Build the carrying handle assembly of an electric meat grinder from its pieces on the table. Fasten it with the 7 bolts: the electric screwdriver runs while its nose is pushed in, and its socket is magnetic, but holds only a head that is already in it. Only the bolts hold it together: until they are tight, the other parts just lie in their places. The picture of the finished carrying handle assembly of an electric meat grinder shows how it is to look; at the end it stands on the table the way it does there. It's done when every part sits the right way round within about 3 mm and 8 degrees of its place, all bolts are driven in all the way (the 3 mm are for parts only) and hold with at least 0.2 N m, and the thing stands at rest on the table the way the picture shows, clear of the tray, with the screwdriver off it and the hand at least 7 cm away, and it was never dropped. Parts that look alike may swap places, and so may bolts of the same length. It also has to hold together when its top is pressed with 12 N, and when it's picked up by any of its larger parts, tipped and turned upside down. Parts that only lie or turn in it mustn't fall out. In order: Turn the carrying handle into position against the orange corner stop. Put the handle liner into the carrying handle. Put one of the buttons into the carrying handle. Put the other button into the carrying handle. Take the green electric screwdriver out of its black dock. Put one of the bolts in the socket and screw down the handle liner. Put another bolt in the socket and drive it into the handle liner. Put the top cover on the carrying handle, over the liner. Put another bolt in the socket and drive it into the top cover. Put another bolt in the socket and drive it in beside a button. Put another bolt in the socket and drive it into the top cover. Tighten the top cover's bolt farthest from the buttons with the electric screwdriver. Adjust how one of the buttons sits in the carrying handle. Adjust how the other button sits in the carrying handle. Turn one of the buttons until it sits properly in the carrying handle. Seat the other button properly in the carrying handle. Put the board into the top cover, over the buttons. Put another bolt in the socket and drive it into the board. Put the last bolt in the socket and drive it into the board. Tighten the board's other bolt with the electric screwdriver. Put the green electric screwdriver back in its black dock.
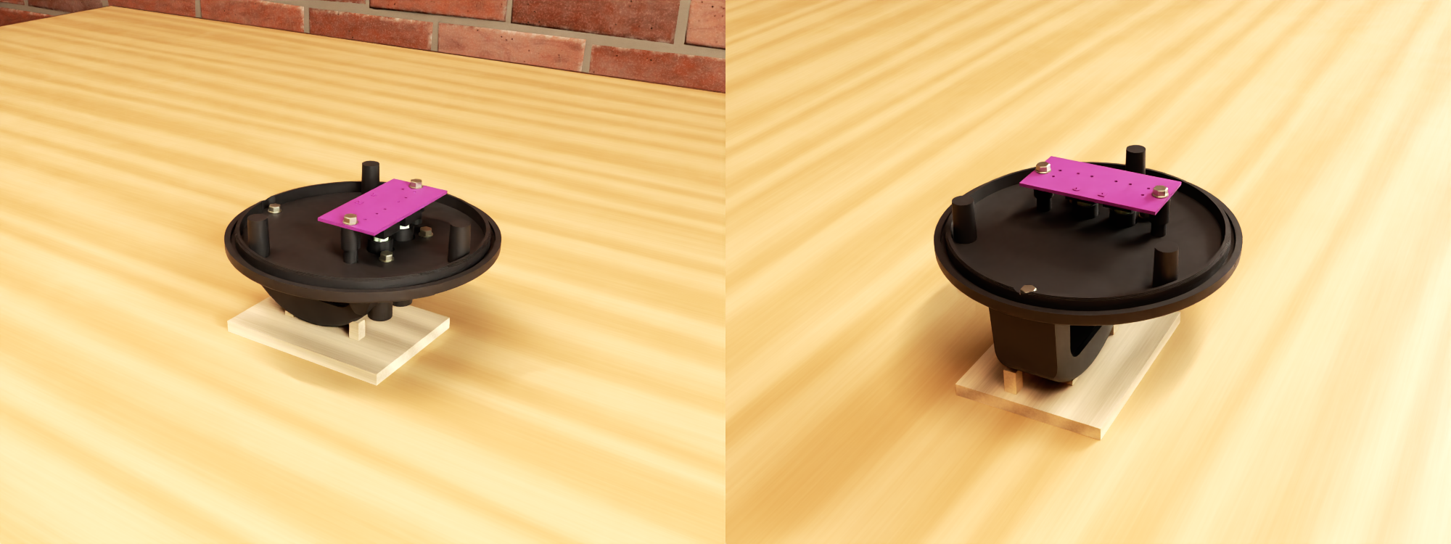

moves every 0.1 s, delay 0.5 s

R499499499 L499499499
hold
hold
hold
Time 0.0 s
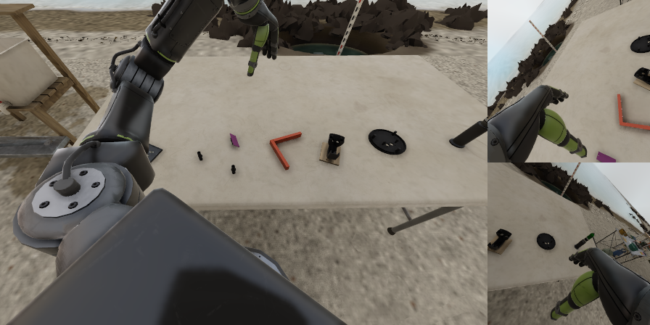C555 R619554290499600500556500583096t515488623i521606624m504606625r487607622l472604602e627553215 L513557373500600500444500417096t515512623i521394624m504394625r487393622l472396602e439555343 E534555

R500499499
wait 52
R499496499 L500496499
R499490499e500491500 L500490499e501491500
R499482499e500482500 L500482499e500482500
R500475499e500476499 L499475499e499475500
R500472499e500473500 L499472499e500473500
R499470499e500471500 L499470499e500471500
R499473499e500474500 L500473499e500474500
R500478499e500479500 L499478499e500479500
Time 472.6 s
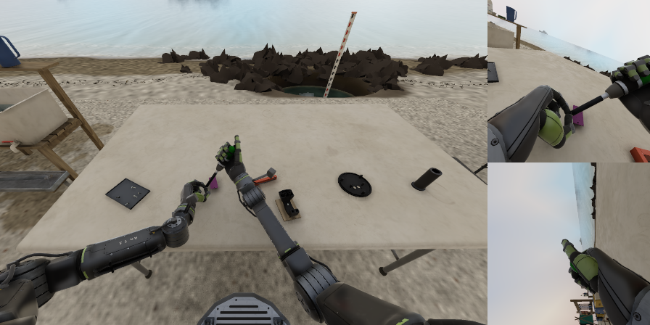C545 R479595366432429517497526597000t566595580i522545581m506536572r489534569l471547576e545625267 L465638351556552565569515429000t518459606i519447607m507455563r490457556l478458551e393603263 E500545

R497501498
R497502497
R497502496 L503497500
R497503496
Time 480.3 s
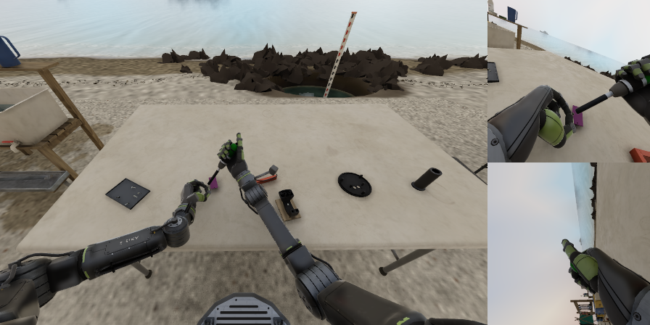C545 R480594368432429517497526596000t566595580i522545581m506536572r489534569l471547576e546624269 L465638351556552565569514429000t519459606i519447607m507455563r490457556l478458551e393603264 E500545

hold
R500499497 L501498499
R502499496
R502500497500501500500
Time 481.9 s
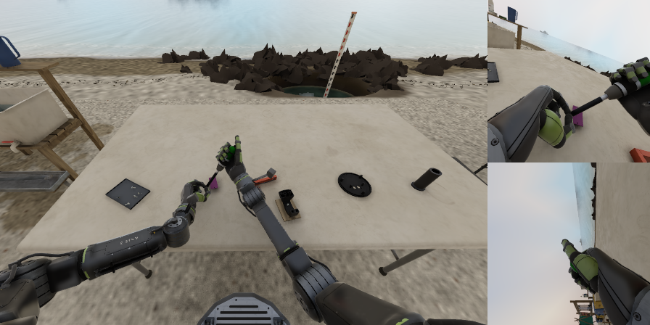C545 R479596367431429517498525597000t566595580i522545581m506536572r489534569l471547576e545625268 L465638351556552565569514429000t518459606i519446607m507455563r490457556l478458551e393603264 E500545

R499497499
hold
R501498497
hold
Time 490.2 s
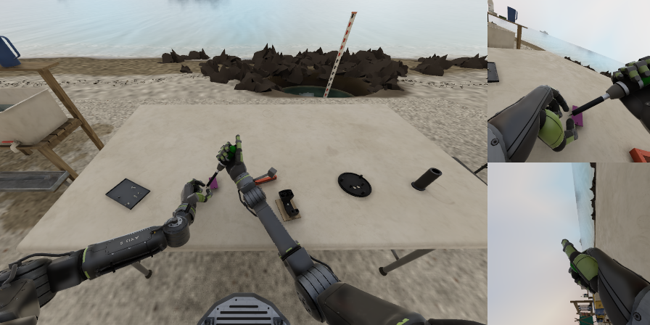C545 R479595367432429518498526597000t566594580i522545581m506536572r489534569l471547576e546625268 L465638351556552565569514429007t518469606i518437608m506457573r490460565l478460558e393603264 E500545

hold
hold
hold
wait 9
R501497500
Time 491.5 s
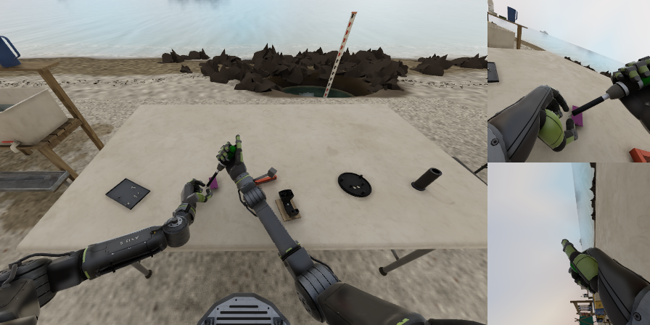C545 R479595367432429518498526597000t566594580i522545581m506536572r489534569l471547576e546625268 L465638351556552565569514429007t518469606i518437608m506457574r490459566l478461560e393603264 E500545

R502496501
R505493502
R507489502
R508482504 L501497499
R509475506 L501494500
R513473504501500499500 L504488499498504504500
R517475499502501497500 L510484496495508508500
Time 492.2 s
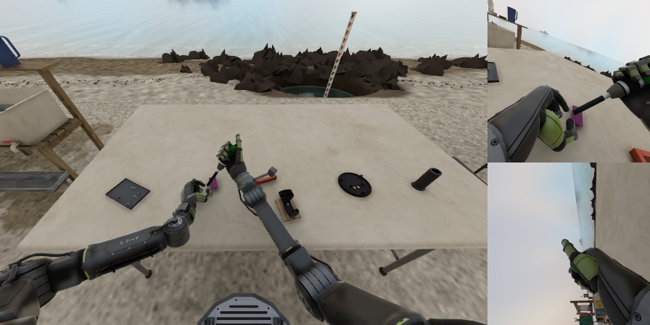C545 R480594368432429518498526596000t566594580i522545581m506536572r489534569l471547576e547625269 L465638351556552565569514429007t518469606i518437608m506457574r490459566l478461560e393603264 E500545

R522482490504504494500e521504495 L519485492492514515500
R527490481506505491500e524508484 L528489490490520521500
R532496476507506488500 L534493490490523526500
R533498474507507487500 L537495490492524529500e515478539
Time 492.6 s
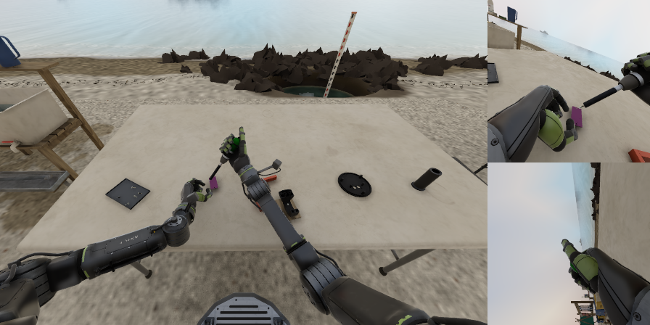C545 R484586370431429517498526597000t566594580i522545581m506536572r489534569l471547576e551623272 L466636351556554563567515428007t518469606i518437608m506457574r490459566l478461560e392602265 E500545

R533499472507507487500e535505475 L538495488495525530500
R533499472507507487500 L537494487498525530500
R534499471507507486500 L537496486501525529500
R534499470506507486500 L536496487504525527500
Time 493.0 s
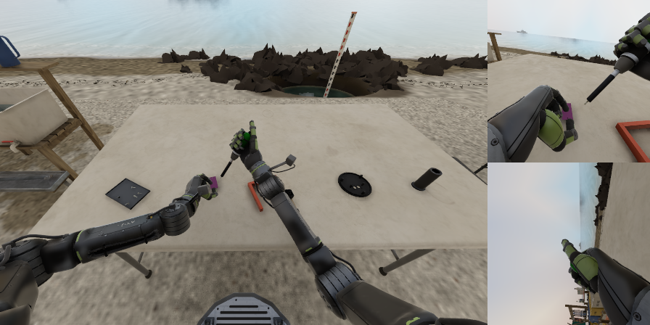C545 R495581364424438517507518598000t566594580i522545581m506536572r489534569l471547576e563626267 L476632347551576540541520411007t518469606i518437608m506457574r490459566l478461560e393594275 E500545

R533500470506507486500 L535497487506526520500e525486524
R532500470506507486500 L534497487505528512500
R531500471505506486500 L532497486503530505500
R530500473504506486500 L531497485501531501500
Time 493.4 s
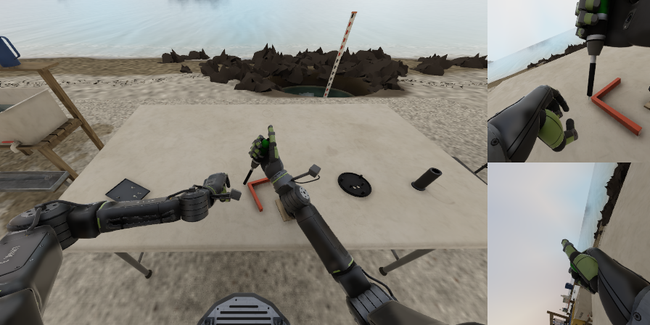C546 R507582352415452522522505597000t566594580i522545581m506536572r489534569l471547576e577627255 L490632342524594522494524403007t518469606i518437608m506457574r490459566l478461560e401587292 E500545

R524501477503505488500 L530497486500531500500e505481509
R517504484502504491500 L530497487499530499500
R510508491502502495500 L525500489499525499500
R504510496501501498500 L518505492500518499500
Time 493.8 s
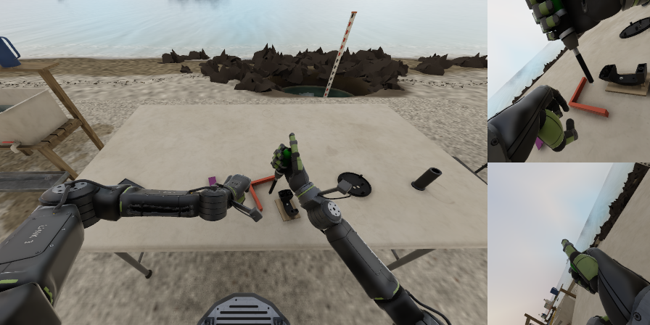C545 R521582341409469527531492595000t566594580i522545581m506536572r489534569l471547576e595620244 L504629337512597523452526416007t518469606i518437608m506457574r490459566l478461560e410580300 E500545

R500508499 L510507495500510498500
R499505500 L503506497
R499502499 L499504498
L499501499500500500500
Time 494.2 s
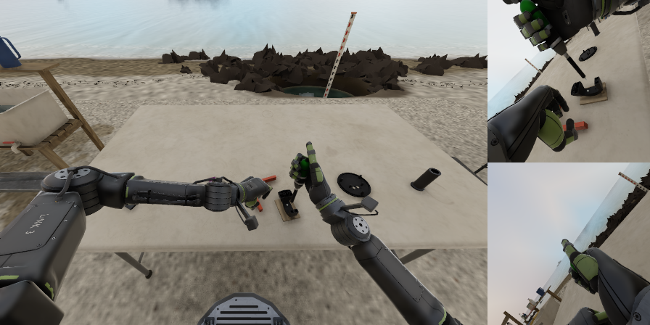C545 R529585334407481532535484592000t566594580i522545581m506536572r489534569l471547576e602616233 L517630332520597515421525444007t518469606i518437608m506457574r490459566l478461560e413573305 E500545

hold
hold
hold
R499499499500500499500
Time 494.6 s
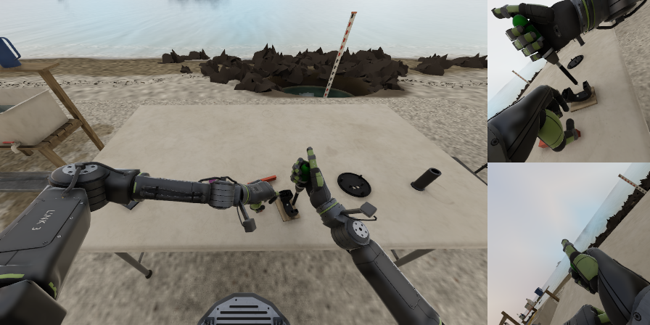C545 R530588334407481532535484592000t566594580i522545581m506536572r489534569l471547576e598618231 L520633330523597513417526451007t518469606i518437608m506457574r490459566l478461560e415573305 E500545

Lt502496501i500497503
R499498499 Lt508483500i499485512m500501498r500501499
Lt512468494i503469515m500502495l500500498
Lt512461489i509465510m499503491r500502495
Lt508472491i509474502m499502493r500501496l500501496
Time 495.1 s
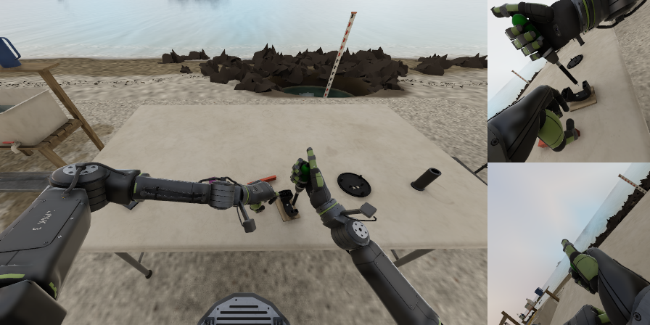C545 R530588334407481532535484592000t566594580i522545581m506536572r489534569l471547576e598618231 L520633331522597513417526451007t518469606i518437608m506457574r490459566l478461560e415573305 E500545

Lt504484493i507484498m500501495
Lt501492495i504492498m500500498r500500498
Li503495499l500500499
Ll500500499
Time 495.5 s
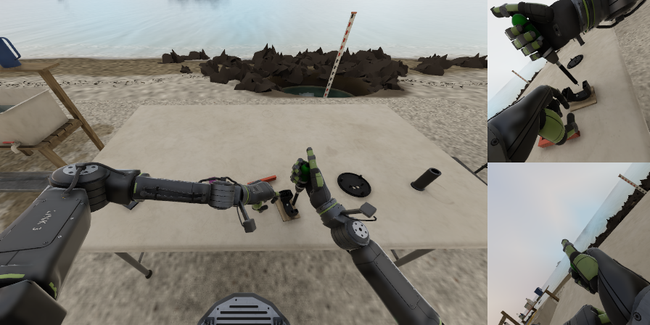C545 R530588334407481532535484592000t566594580i522545581m506536572r489534569l471547576e599618231 L520633330522597513417526451000t527446604i518414622m506458570r490460565l478461559e415573305 E500545

Lt500499500r500501499
Lr500501499
Lr500501499
Lr500500499
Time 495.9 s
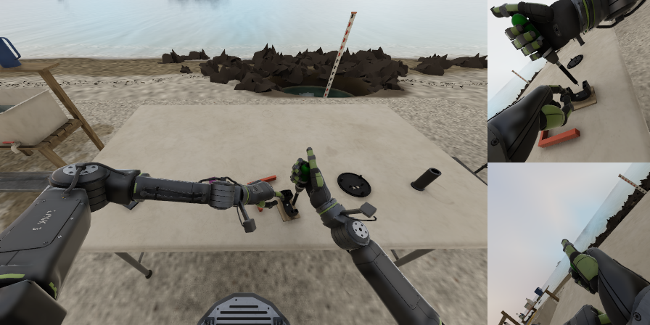C545 R530588334407481532535484592000t566594580i522545581m506536572r489534569l471547576e599618231 L520633330522597513417526451000t533423595i528392621m506460564r490461561l478462556e415573305 E500545

hold
hold
hold
hold
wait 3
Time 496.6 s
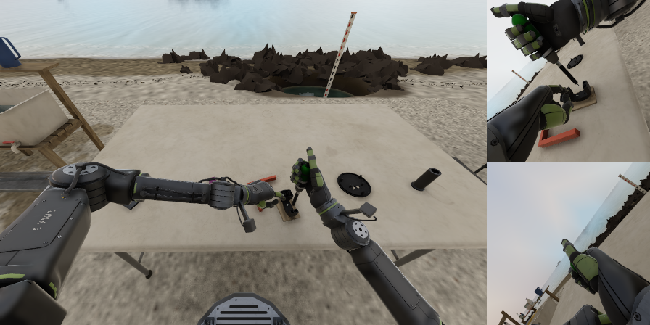C545 R530588334407481532535484592000t566594580i522545581m506536572r489534569l471547576e599618231 L520633330522597513417526451000t532422595i529390621m505459564r490462559l478462555e415573305 E500545

hold
hold
hold
hold
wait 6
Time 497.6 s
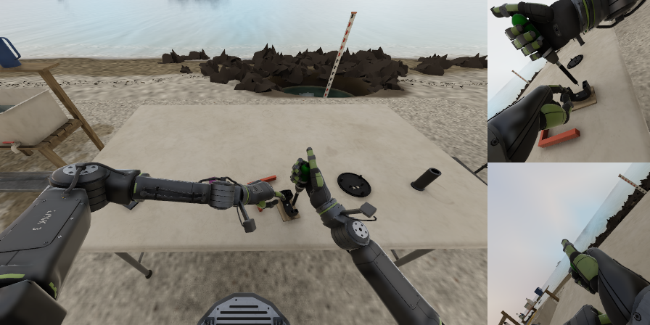C545 R530588334407481532535484592000t566594580i522545581m506536572r489534569l471547576e599618231 L520633330522597513417526451000t532422595i529390621m505459564r490462559l478462555e415573305 E500545

hold
hold
hold
hold
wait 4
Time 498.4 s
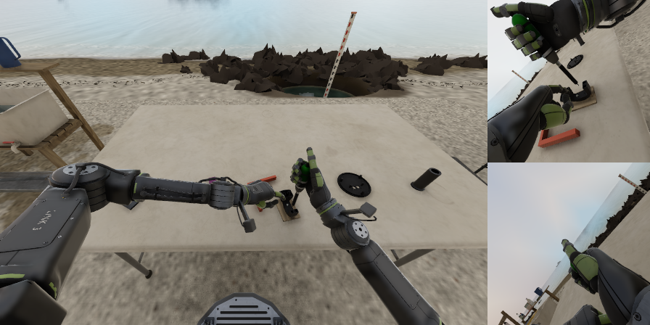C545 R530588334407481532535484592000t566594580i522545581m506536572r489534569l471547576e599618231 L520633330522597513417526451000t532422595i529390621m505459564r490462559l478462555e415573305 E500545

hold
hold
hold
hold
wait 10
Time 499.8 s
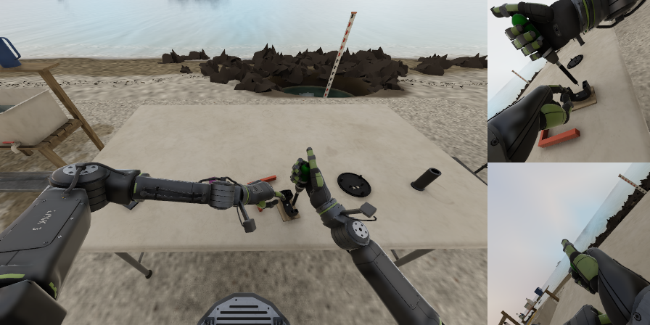C545 R530588334407481532535484592000t566594580i522545581m506536572r489534569l471547576e599618231 L520633330522597513417526451000t532422595i529390621m505459564r490462559l478462555e415573305 E500545

hold
hold
hold
hold
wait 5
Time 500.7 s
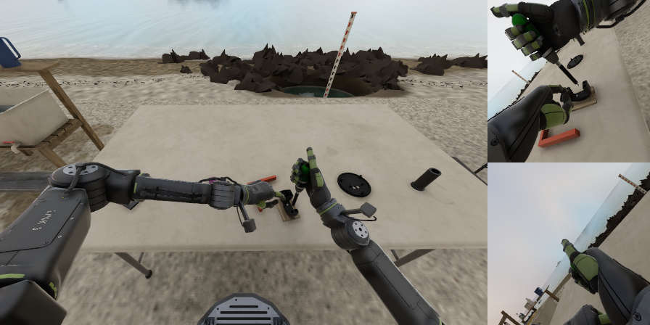C545 R530588334407481532535484592000t566594580i522545581m506536572r489534569l471547576e599618231 L520633330522597513417526451000t532422595i529390621m505459564r490462559l478462555e415573305 E500545

hold
hold
hold
hold
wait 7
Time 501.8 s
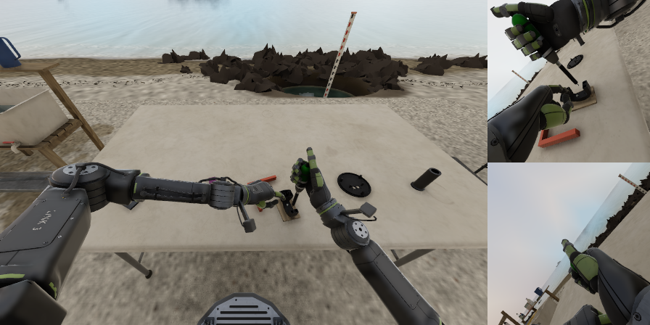C545 R530588334407481532535484592000t566594580i522545581m506536572r489534569l471547576e599618231 L520633330522597513417526451000t532422595i529390621m505459564r490462559l478462555e415573305 E500545

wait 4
R499499499 L500501499
R499500499 L500505499
R500502499 L499508499
R500503499 L499510499
R499504499 L499511499
R499505499 L499512499
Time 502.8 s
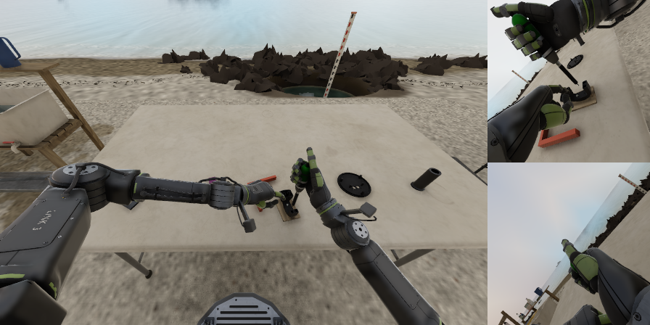C545 R529588334407481532535484592000t566594580i522545581m506536572r489534569l471547576e599618231 L520633330522597513417526451000t532422595i529390621m505459564r490462559l478462555e415573305 E500545

R499505499 L499512499
R499505500 L500511499e502507499
R499505500 L500511499
R499505500 L500512499
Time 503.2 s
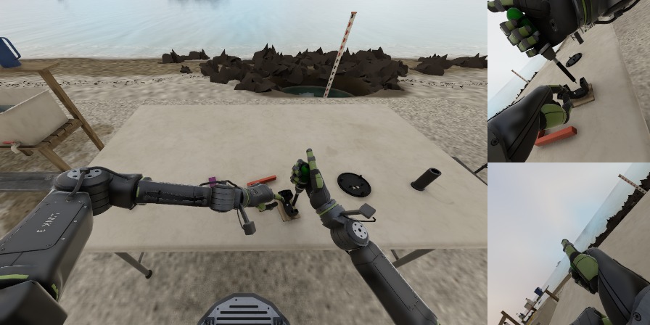C545 R530590334407481532535484592000t566594580i522545581m506536572r489534569l471547576e597619230 L520638330522597513417526451000t532422595i529390621m505459564r490462559l478462555e416577304 E500545

R499505499 L499511499
R499505499 L499509498
R499503499 L498507498
R500502499 L498506498
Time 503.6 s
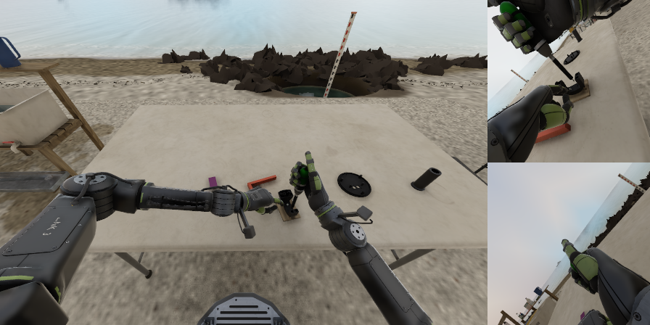C545 R530592334407481532535484592000t566594580i522545581m506536572r489534569l471547576e594621229 L520643330522597513417526451000t532422595i529390621m505459564r490462559l478462555e417580304 E500545

R500501499 L498505499
L498505499
R500500499 L498505499i499503501
Li499504502
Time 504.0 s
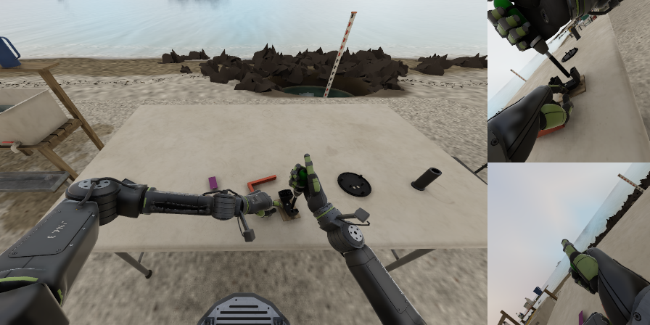C545 R529594334407481532535484592000t566594580i522545581m506536572r489534569l471547576e591622227 L520647330522597513417526451000t532422595i529390621m505459564r490462559l478462555e417583302 E500545

L499504499499499501500
hold
Li499506503
Li499507503
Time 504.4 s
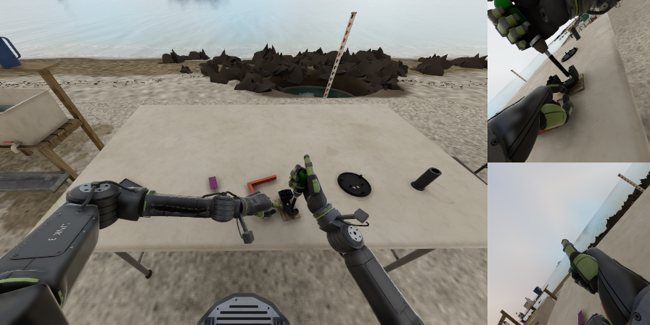C545 R530595334407481532535484592000t566594580i522545581m506536572r489534569l471547576e591623227 L520648330524596514417527451000t532422595i529387620m505459564r490462559l478462555e416585301 E500545

hold
Li499508503
Li499507503
Li499507503
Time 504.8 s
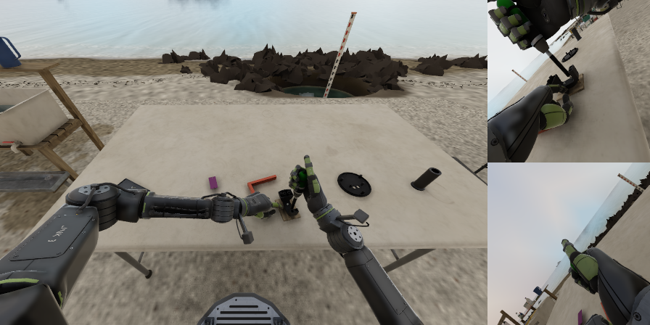C545 R530595334407481532535484592000t566594580i522545581m506536572r489534569l471547576e591623227 L520648330525596514418528451000t532422595i529387620m505459564r490462559l478462555e416585301 E500545

R499500500
R499501500 Li499509503
R498502499
hold
R499501500
R499501500
Li499509502
hold
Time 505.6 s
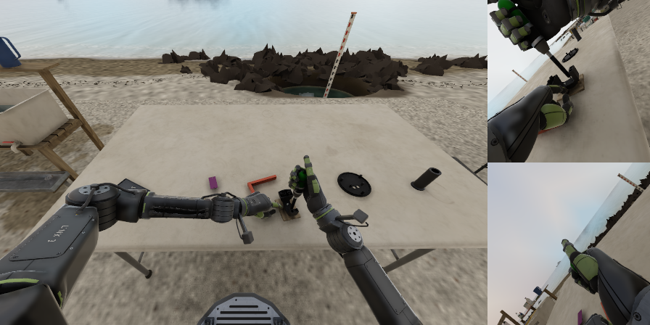C545 R530596334407481532535484592000t566594580i522545581m506536572r489534569l471547576e590623227 L520648330525596514418528451000t532422595i529388621m505459564r490462559l478462555e416585301 E500545

Li498510503
L498504499
hold
Li498510503
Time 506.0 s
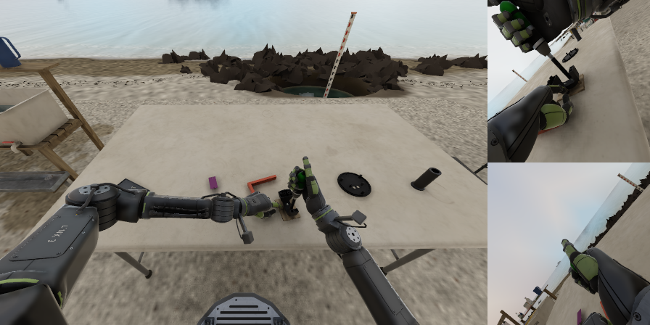C545 R529597334407481532535484592000t566594580i522545581m506536572r489534569l471547576e589624227 L520648330525596514418528451000t532422595i529388621m505459564r490462559l478462555e416585301 E500545

L497505499i499511504
L497506499
L497506498
Li498512504
hold
L498506499i498513504
hold
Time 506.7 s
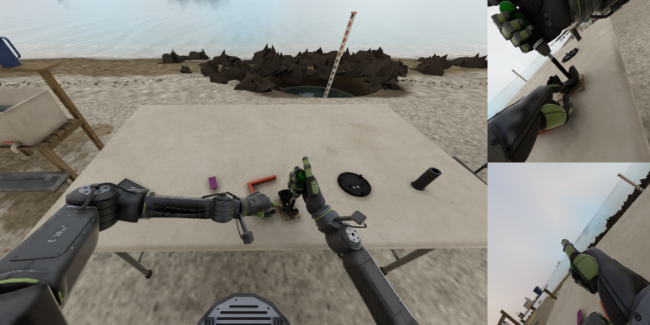C545 R529597334407481532535484592000t566594580i522545581m506536572r489534569l471547576e589624227 L520648330525596514418528451000t532422595i529389621m505459564r490462559l478462555e416586301 E500545

Li499514504
hold
R500500500500500500500
hold
R500501500 Li498514504
R499502500
R499502500 Li498514505
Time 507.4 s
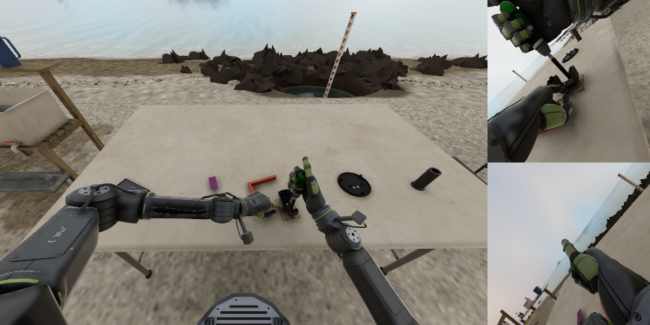C545 R529597334407481532535484592000t566594580i522545581m506536572r489534569l471547576e589624227 L520648330525596514418529451000t532422595i529389621m505459564r490462559l478462555e416586301 E500545

R500501500
hold
hold
Li499513504
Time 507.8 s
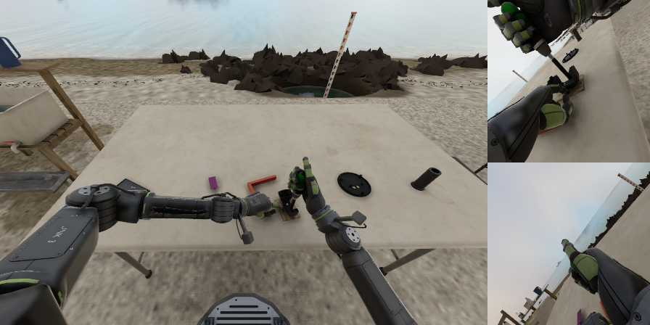C545 R529597334407481532535484592000t566594580i522545581m506536572r489534569l471547576e587624226 L520648330525596514418529451000t532422595i529389621m505459564r490462559l478462555e416586301 E500545

hold
hold
hold
R499501500 Li499514504
hold
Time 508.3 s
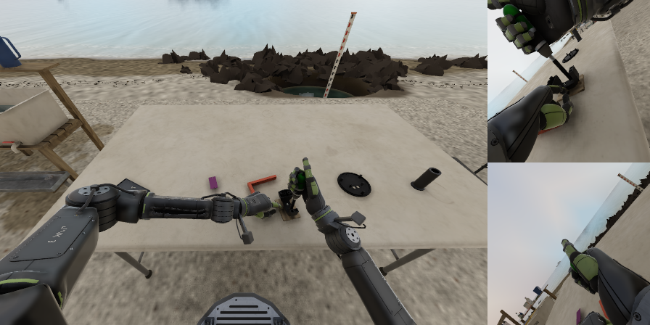C545 R529598334407481532535484592000t566594580i522545581m506536572r489534569l471547576e588624227 L520648330525596514418529451000t532422595i529389621m505459564r490462559l478462555e416586301 E500545

R499502500
R499502500
R499502500
R499502501 Li498514503
hold
hold
Li499515504
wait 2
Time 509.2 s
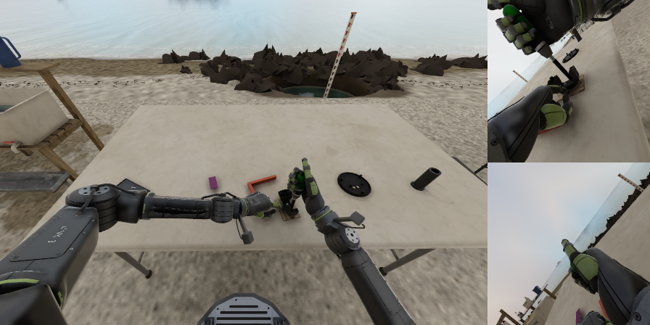C545 R529598334407482532535484592000t566594580i522545581m506536572r489534569l471547576e588624227 L520648330525596514418529451000t532422595i529390621m505459564r490462559l478462555e416586301 E500545

Li498516504
hold
R500502500
Li498516505
Li499517505
R499502500
R499503500 Li499516504
hold
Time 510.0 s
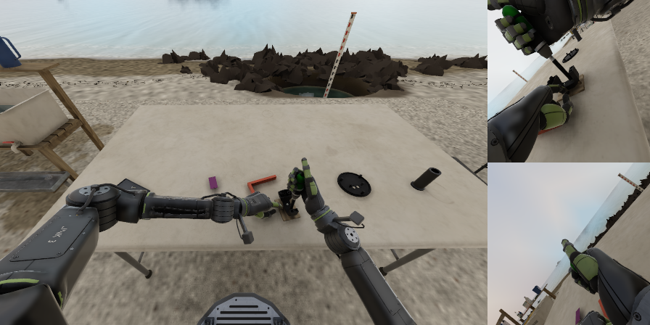C545 R529598334407482532535484592000t566594580i522545581m506536572r489534569l471547576e588624227 L520648330525596514418529451000t532422595i529390621m505459564r490462559l478462555e416586301 E500545

R500503501
hold
R500503500
hold
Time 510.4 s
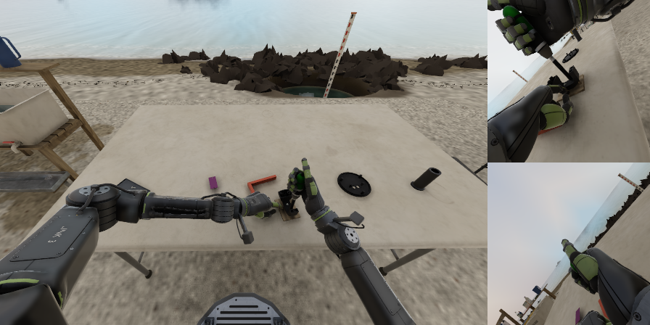C545 R529598334407482532535484592000t566594580i522545581m506536572r489534569l471547576e587624227 L520648330525596514418529451000t532422595i529390621m505459564r490462559l478462555e416586301 E500545

Li498515505
hold
hold
Li499515504
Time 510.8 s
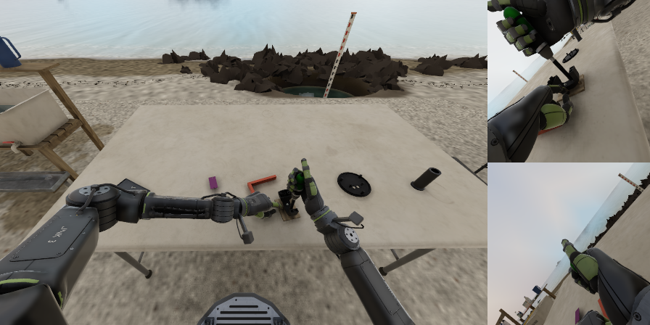C545 R529599335407482532535484592000t566594580i522545581m506536572r489534569l471547576e587624227 L520648330525596514418529451000t532422595i529390621m505459564r490462559l478462555e416586301 E500545

hold
hold
Li499514504
hold
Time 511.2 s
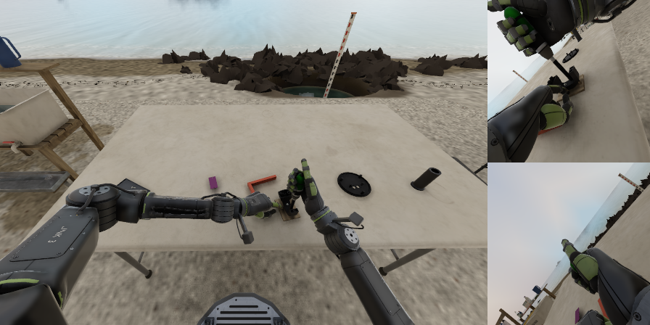C545 R529599334407482532535483592000t566594580i522545581m506536572r489534569l471547576e587624226 L520648330525596514418529451000t532422595i529390622m505459564r490462559l478462555e416586301 E500545

hold
Li498514503
hold
hold
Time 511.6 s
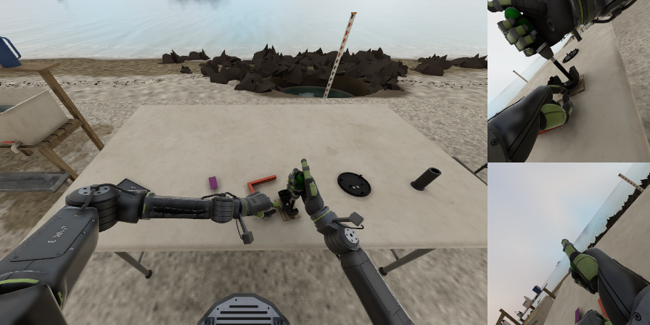C545 R529599334407482532535483592000t566594580i522545581m506536572r489534569l471547576e587624226 L520648330525596514418529451000t532422595i529390622m505459564r490462559l478462555e416586301 E500545

hold
hold
hold
hold
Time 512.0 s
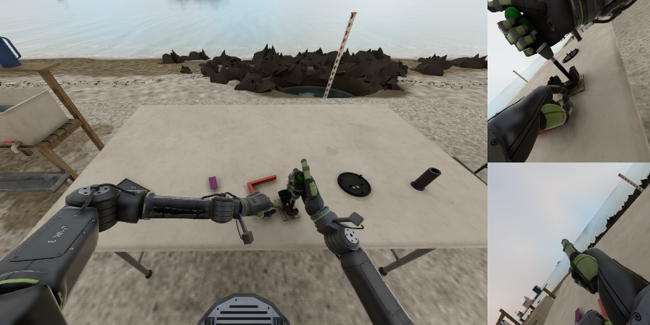C545 R529599334407482532535483592000t566594580i522545581m506536572r489534569l471547576e587624226 L520648330525596514418529451000t532422595i529390621m505459564r490462559l478462555e416586301 E500545

Li499515504
hold
hold
hold
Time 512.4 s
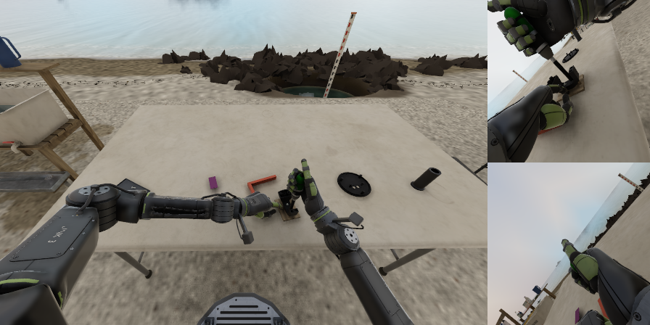C545 R529599334407482532535484592000t566594580i522545581m506536572r489534569l471547576e587624226 L520648330525596514418529451000t532422595i528390621m505459564r490462559l478462555e416586301 E500545

Li499515505
hold
hold
hold
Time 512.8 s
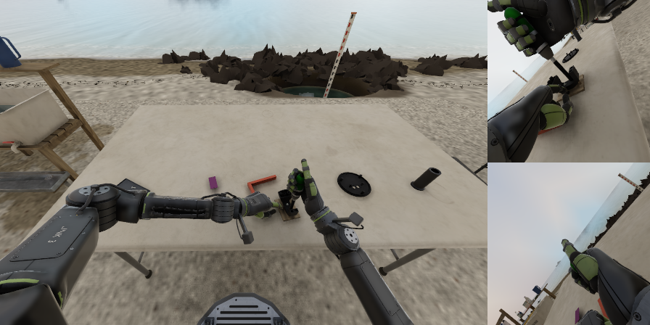C545 R529599334407482532535484592000t566594580i522545581m506536572r489534569l471547576e587624226 L520648330525596514418529451000t532422595i529390621m505459564r490462559l478462555e416586301 E500545

R500502501 Li498514504
R500503501
hold
hold
